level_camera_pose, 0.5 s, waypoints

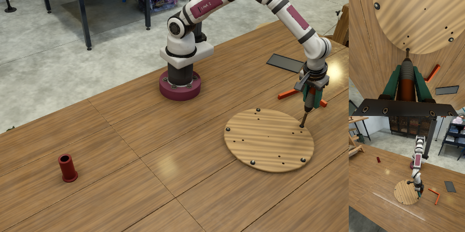R 469 742 907, 24 95 18, -61 0 79, 32. Camera 867, 0 67 75, 100 -1 0
R617686477524595518439500579032

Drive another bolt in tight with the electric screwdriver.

R617686477523596518439500579000
